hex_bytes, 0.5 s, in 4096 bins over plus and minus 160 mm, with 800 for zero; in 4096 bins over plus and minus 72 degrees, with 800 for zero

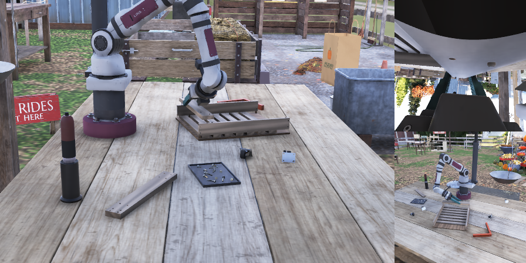R -9 392 1685, -27 49 83, -95 0 -31, 37. Camera 475, 1 28 96, 100 -2 0

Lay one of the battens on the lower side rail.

8307FF81F806805805A96
